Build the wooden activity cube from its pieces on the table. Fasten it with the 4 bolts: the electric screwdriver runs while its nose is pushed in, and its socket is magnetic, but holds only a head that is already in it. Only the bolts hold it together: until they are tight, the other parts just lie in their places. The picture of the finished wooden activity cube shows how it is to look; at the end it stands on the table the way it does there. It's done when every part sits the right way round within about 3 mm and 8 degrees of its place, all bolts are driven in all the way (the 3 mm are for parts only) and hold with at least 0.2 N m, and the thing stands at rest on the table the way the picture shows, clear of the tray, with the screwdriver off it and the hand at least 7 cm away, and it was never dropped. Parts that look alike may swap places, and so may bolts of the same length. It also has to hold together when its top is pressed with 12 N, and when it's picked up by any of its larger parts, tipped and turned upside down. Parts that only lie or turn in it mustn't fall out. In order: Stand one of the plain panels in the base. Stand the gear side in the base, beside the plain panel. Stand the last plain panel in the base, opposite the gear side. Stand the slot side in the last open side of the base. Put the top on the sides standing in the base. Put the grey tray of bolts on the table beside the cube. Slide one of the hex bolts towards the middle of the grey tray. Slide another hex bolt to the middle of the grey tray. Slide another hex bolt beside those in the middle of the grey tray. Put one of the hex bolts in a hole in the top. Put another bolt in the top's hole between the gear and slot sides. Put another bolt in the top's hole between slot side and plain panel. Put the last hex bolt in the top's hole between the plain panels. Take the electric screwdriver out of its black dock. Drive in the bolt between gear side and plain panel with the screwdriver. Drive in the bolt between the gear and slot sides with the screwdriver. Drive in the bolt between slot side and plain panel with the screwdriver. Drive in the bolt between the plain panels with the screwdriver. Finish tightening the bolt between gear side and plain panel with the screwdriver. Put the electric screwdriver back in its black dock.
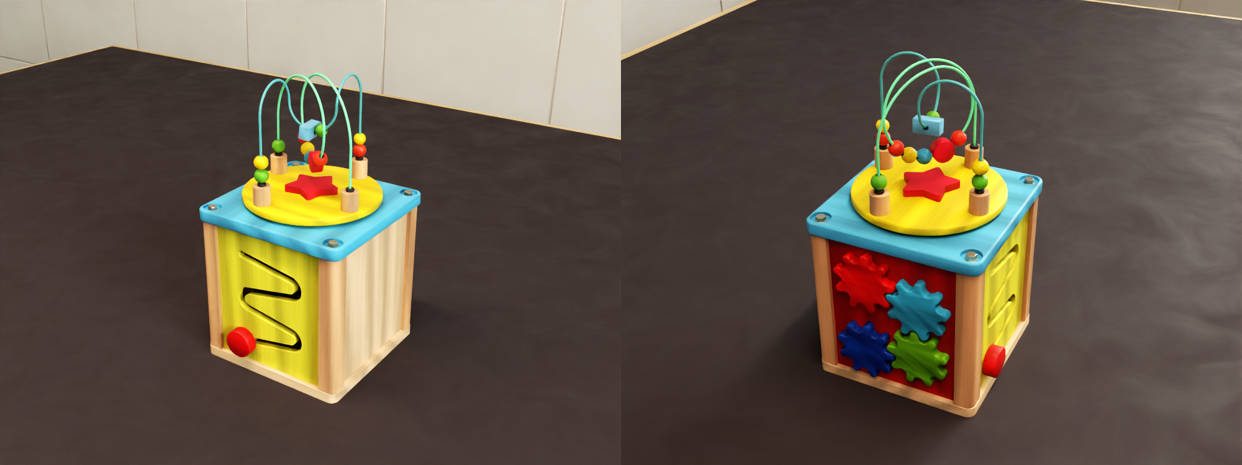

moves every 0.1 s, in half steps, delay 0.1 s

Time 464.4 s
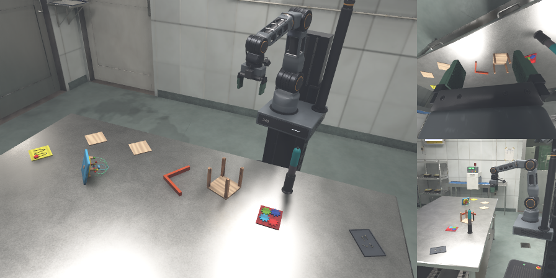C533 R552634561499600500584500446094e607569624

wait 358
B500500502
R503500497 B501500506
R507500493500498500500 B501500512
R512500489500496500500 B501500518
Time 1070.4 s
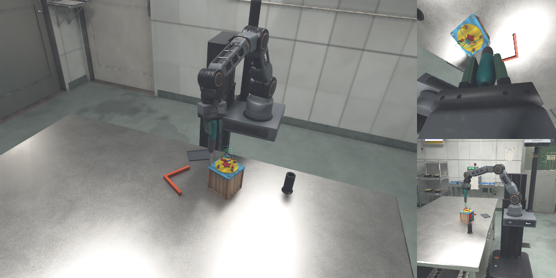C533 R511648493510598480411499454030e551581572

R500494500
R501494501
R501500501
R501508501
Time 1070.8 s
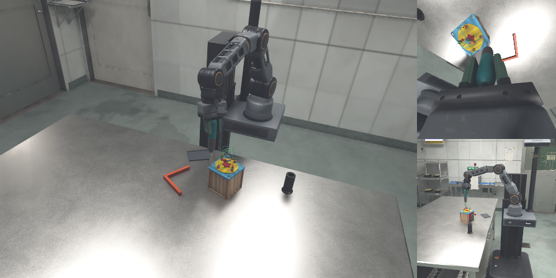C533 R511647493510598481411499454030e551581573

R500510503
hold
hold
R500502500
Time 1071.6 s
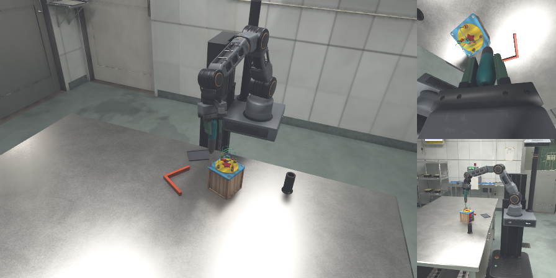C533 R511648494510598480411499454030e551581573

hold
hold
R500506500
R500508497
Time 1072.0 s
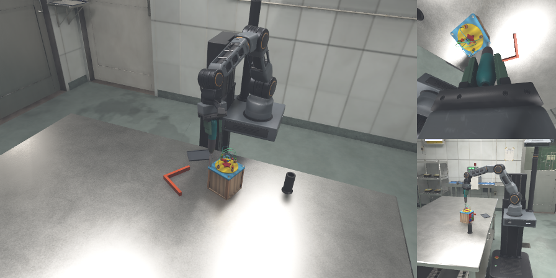C533 R511648494510598480411499454030e551581573

R500512497
R500514497
R499514499
R499514499500500497500
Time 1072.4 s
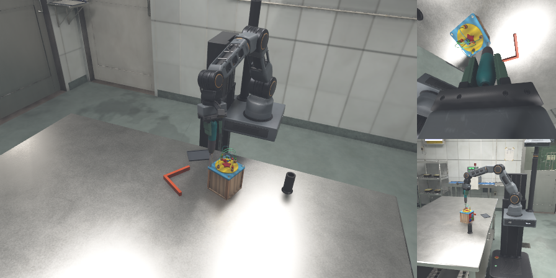C533 R511649493510598481411500454030e551581572

R496516499
R497520497501500496500
R497522497
R499524499501500496500
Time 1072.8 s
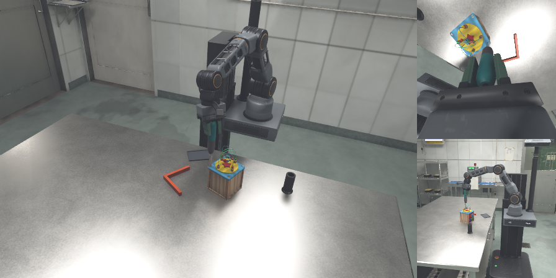C533 R510649493511597481411501454030e550582571

R499528499
R499530499501500496500
R499532499502500493500
R500534497
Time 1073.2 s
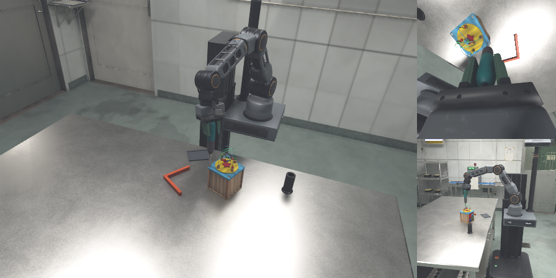C533 R510650493513597481412503453030e549583571

R500538497503500494500
R500540497503500494500
R501542499502500493500
R503544497
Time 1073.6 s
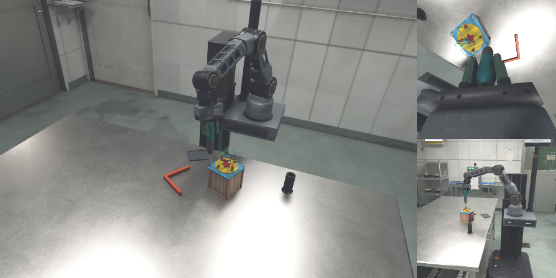C533 R509650494515597480412504453030e548583571

R504544496503500494500
R504544496
hold
hold
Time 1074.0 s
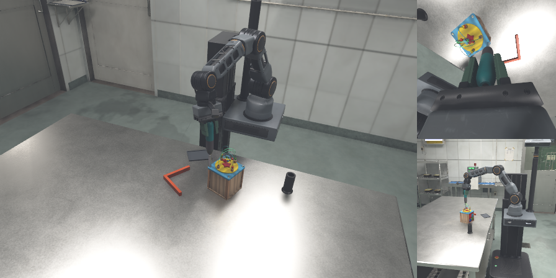C533 R508650493516597480412505453030e548583570

hold
hold
hold
hold
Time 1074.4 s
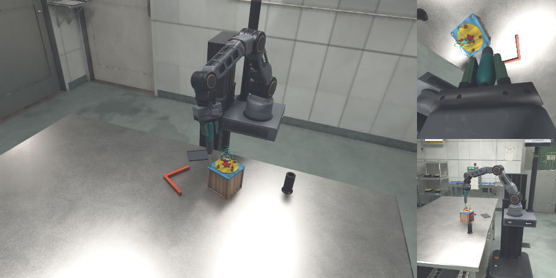C533 R509650494516597480412505453030e548583570

hold
hold
hold
hold
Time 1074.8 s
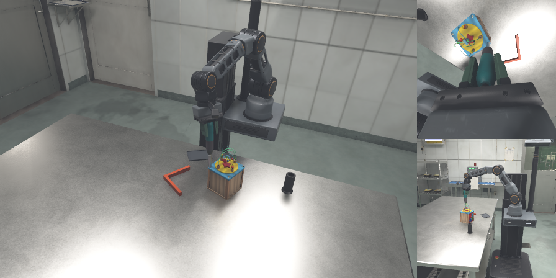C533 R509650493516597480412505453030e548583570

hold
hold
hold
hold
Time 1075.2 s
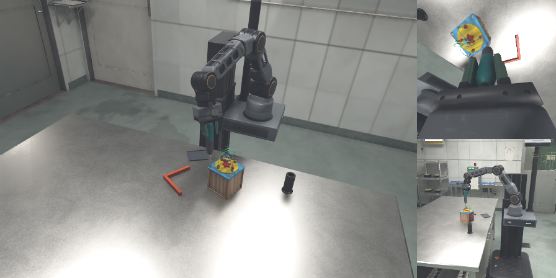C533 R509651493516597480412505453030e548584570

hold
hold
hold
hold
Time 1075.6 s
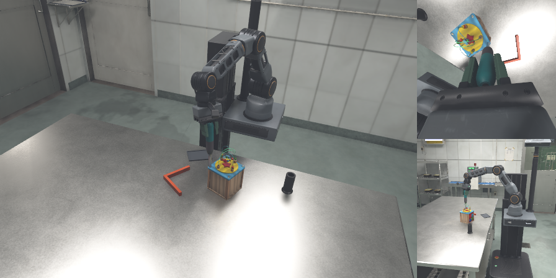C533 R509651493516597480412505452030e548584570

hold
hold
hold
hold
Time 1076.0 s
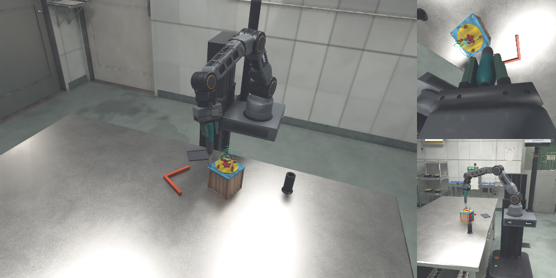C533 R509651493516597480412505453030e548584570

hold
hold
hold
hold
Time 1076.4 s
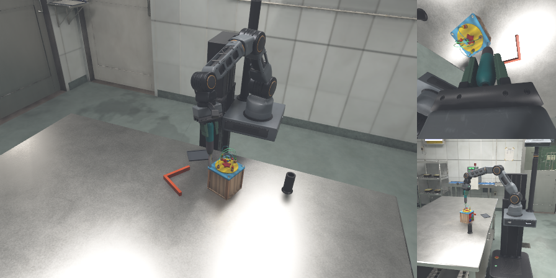C533 R509651493516597480412505453030e548584570

hold
hold
hold
hold
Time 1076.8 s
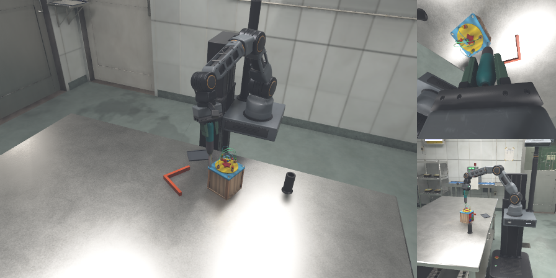C533 R509651493516597480412505453030e548584570

hold
hold
hold
hold
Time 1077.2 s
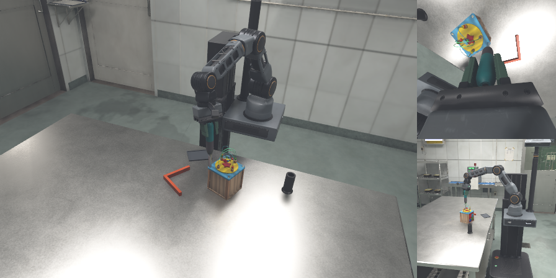C533 R509651493516597480412505453030e548584570

hold
hold
hold
R511524497501500504500
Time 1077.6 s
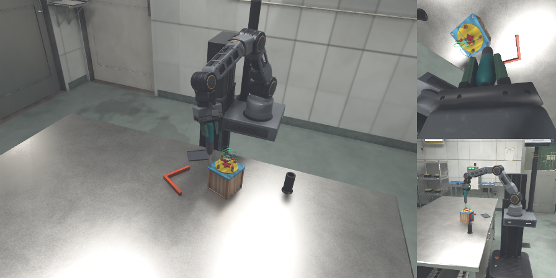C533 R509651493516597480412505453030e548584570

R517510498501500513500
R507504496503500506500
R485504495502500490500
R465508495502502476500
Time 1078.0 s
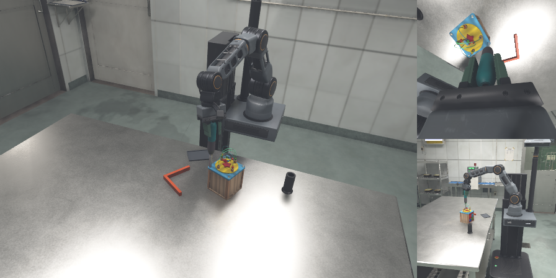C533 R509650493515597482412504453030e549583570

R458510496502500470500
R455512496502500468500
R456514498502502468500
R463514496502502473500
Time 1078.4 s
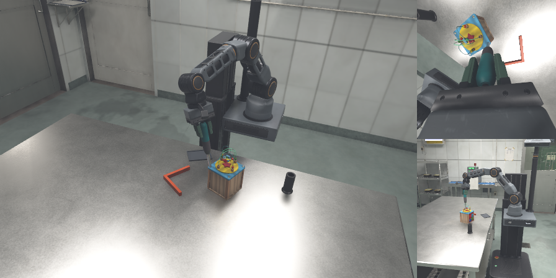C533 R501651492534592483414523454030e537594564

R470514498503500477500
R482506498502500487500
R492494500500500494500
R506478500499500504500
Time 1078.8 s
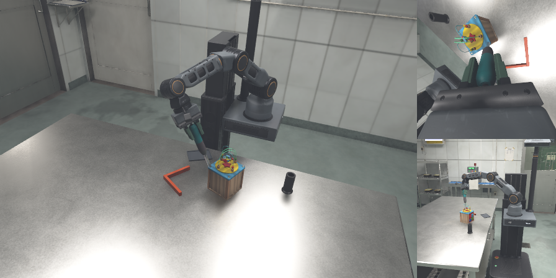C533 R496652492547587484418535455030e531602562

R514462500500500511500
R527464491500500517500
R537474475498500521500
R547478460497500528500
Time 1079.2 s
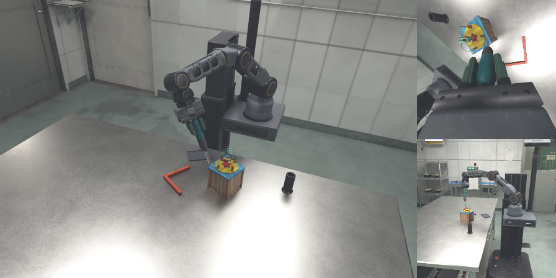C533 R501646489536592483415525454030e537595563

R553476452497500531500
R559476452497500531500
R565482455498500530500
R570486466498500521500
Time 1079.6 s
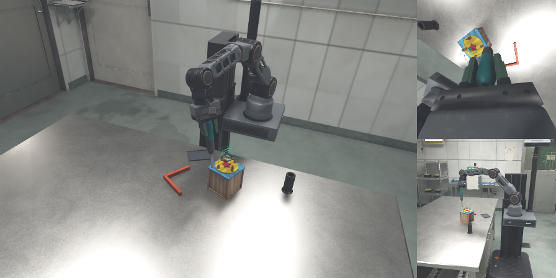C533 R511642481517597481411507454030e548589562

R570490477498500510500
R557496490
R544498497
R525500501500500500500
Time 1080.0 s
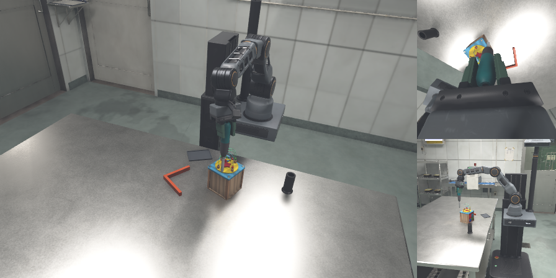C533 R525641476510598480411500454030e555586563

hold
hold
hold
R500498500
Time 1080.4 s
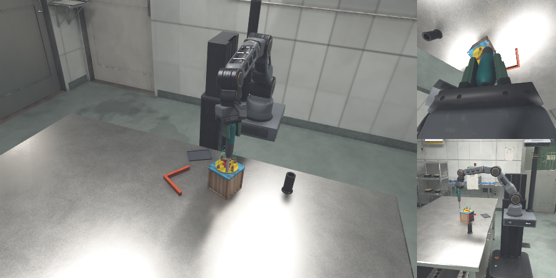C533 R527641476510598480411500454030e555585563

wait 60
R501500501
R506510503
R511520506
R513522507
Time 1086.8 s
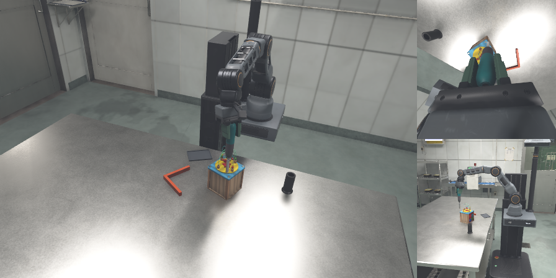C533 R528643477510598480411500454030e556585564

R510520507
R506514506
R503510503
R501508501
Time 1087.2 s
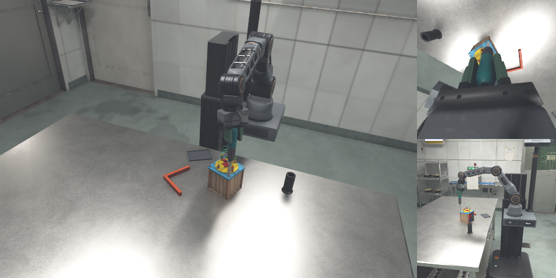C533 R529647478510598480411500454030e556584565

R500508500
R500508500
R500506500
hold
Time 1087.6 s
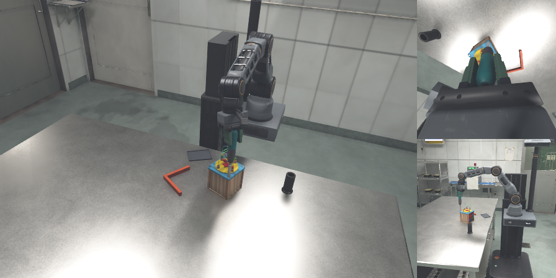C533 R529648478510598481411500454030e556585564

R501504499
hold
hold
hold
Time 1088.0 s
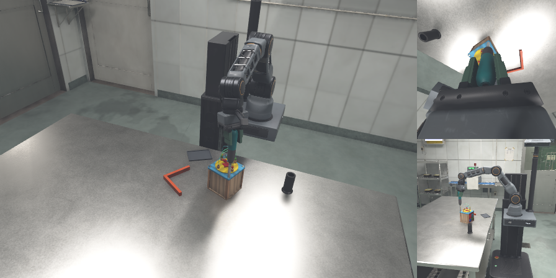C533 R529648478510598481411500454030e556585564

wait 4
R500504500
R500506500
R500510500
R500512500
R499514499
R500516497501500501500
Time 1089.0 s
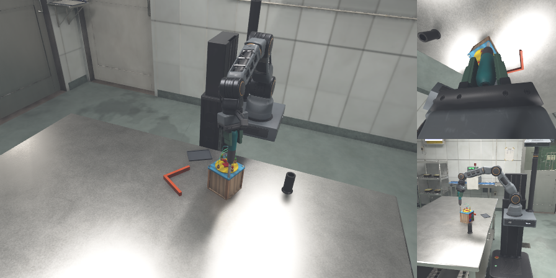C533 R529649478510598481411500454030e556585564

R500516497504500501500
R500518497
R499520499504500501500
R500522497506500500500
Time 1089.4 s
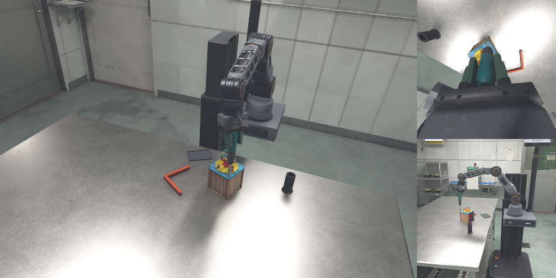C533 R529650477509598482411500454030e556585563

R500526497
R499528499507500502500
R499530499507500502500
R499532499508500500500
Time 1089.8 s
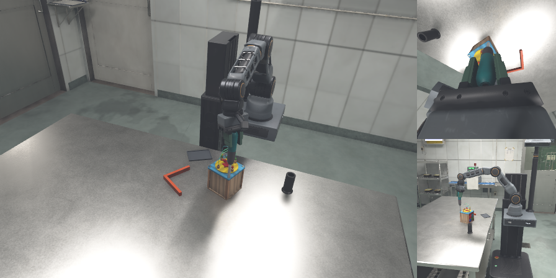C533 R529650476510598483411501454030e556586562

R499536499
R500538500510500502500
R500540500
R500542500510500502500
